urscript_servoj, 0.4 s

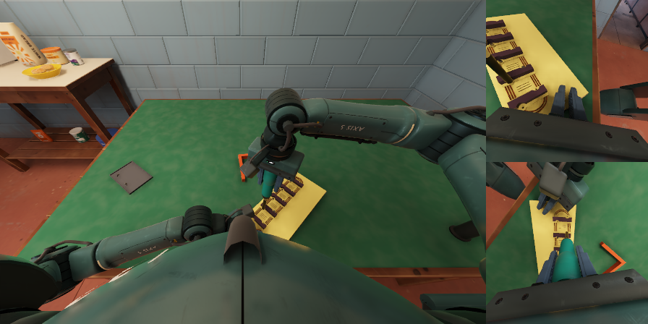R joints 83 30 -82 120 -93 97 -61, 353 -69 162, 1 0 -100, 50 86 1, 35. L joints 23 33 -68 126 -132 51 -18, 250 -63 27, 1 -78 -63, -100 -1 0, 9. Torso joints 350. Base. Head 0 48. Camera 108 0 516, 67 0 -74, 0 -100 0
servoj([1.4570, 0.5275, -1.4335, 2.0932, -1.6253, 1.6873, -1.0600]) # right
rq_move(175) # right
servoj([0.4026, 0.5829, -1.1929, 2.1939, -2.3034, 0.8976, -0.3132]) # left
rq_move(234) # left
set_torso([0.350])
set_base([0.000, 0.000, 0.0000])
set_head([-0.0013, 0.8358])

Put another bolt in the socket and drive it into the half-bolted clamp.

servoj([1.4467, 0.5294, -1.4416, 2.0930, -1.6387, 1.6784, -1.0625]) # right
rq_move(253) # right
servoj([0.4022, 0.5820, -1.1949, 2.1886, -2.3057, 0.9001, -0.3137]) # left
rq_move(233) # left
set_head([-0.0035, 0.8352])
